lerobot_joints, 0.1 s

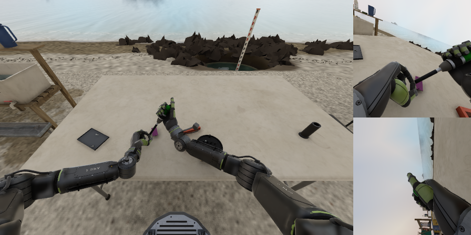R joints 44 11 -73 70 73 42 103, 573 90 211, 18 67 72, 97 -1 -23, 0, tips 66 95 79, 22 47 83, 5 38 74, -11 37 73, -28 43 74. L joints 41 49 -85 112 -29 -63 162, 511 146 41, 64 -57 -52, -72 -68 -14, 0, tips 20 -40 106, 19 -53 107, 6 -45 63, -10 -43 56, -22 -42 51. Torso joints 379. Base. Head 0 45. Camera 104 2 590, 71 0 -71, 0 -100 0
{"right_j1.pos": 43.6, "right_j2.pos": 10.5, "right_j3.pos": -73.2, "right_j4.pos": 69.6, "right_j5.pos": 73.0, "right_j6.pos": 41.7, "right_j7.pos": 102.5, "right_grip.pos": 0, "right_thumb_x.pos": 66.4, "right_thumb_y.pos": 94.8, "right_thumb_z.pos": 79.3, "right_index_x.pos": 21.8, "right_index_y.pos": 47.4, "right_index_z.pos": 82.9, "right_middle_x.pos": 5.3, "right_middle_y.pos": 38.4, "right_middle_z.pos": 74.2, "right_ring_x.pos": -10.9, "right_ring_y.pos": 37.4, "right_ring_z.pos": 72.7, "right_little_x.pos": -27.9, "right_little_y.pos": 43.1, "right_little_z.pos": 73.7, "left_j1.pos": 41.5, "left_j2.pos": 48.5, "left_j3.pos": -85.2, "left_j4.pos": 112.4, "left_j5.pos": -29.2, "left_j6.pos": -62.8, "left_j7.pos": 161.8, "left_grip.pos": 0, "left_thumb_x.pos": 20.3, "left_thumb_y.pos": -40.5, "left_thumb_z.pos": 105.9, "left_index_x.pos": 19.4, "left_index_y.pos": -53.1, "left_index_z.pos": 107.3, "left_middle_x.pos": 6.4, "left_middle_y.pos": -44.6, "left_middle_z.pos": 63.0, "left_ring_x.pos": -9.8, "left_ring_y.pos": -43.2, "left_ring_z.pos": 56.2, "left_little_x.pos": -22.0, "left_little_y.pos": -42.0, "left_little_z.pos": 51.1, "t1.pos": 379.3, "forward.pos": 0.0, "left.pos": 0.0, "turn_left.pos": 0.0, "pan.pos": 0.0, "tilt.pos": 45.0}

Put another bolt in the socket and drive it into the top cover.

{"right_j1.pos": 43.9, "right_j2.pos": 11.3, "right_j3.pos": -72.5, "right_j4.pos": 70.8, "right_j5.pos": 73.5, "right_j6.pos": 40.8, "right_j7.pos": 102.0, "right_grip.pos": 0, "right_thumb_x.pos": 63.8, "right_thumb_y.pos": 95.9, "right_thumb_z.pos": 79.8, "right_index_x.pos": 21.8, "right_index_y.pos": 47.6, "right_index_z.pos": 81.8, "right_middle_x.pos": 5.1, "right_middle_y.pos": 40.4, "right_middle_z.pos": 72.5, "right_ring_x.pos": -11.0, "right_ring_y.pos": 38.4, "right_ring_z.pos": 69.9, "right_little_x.pos": -27.9, "right_little_y.pos": 43.1, "right_little_z.pos": 72.4, "left_j1.pos": 41.4, "left_j2.pos": 48.5, "left_j3.pos": -85.2, "left_j4.pos": 112.4, "left_j5.pos": -29.3, "left_j6.pos": -62.9, "left_j7.pos": 161.8, "left_grip.pos": 0, "left_thumb_x.pos": 19.7, "left_thumb_y.pos": -46.0, "left_thumb_z.pos": 103.6, "left_index_x.pos": 20.3, "left_index_y.pos": -47.5, "left_index_z.pos": 104.5, "left_middle_x.pos": 6.4, "left_middle_y.pos": -44.6, "left_middle_z.pos": 62.9, "left_ring_x.pos": -9.9, "left_ring_y.pos": -42.6, "left_ring_z.pos": 56.8, "left_little_x.pos": -21.7, "left_little_y.pos": -42.0, "left_little_z.pos": 51.1, "t1.pos": 379.4, "forward.pos": 0.0, "left.pos": -0.1, "turn_left.pos": 0.0, "pan.pos": 0.0, "tilt.pos": 45.0}
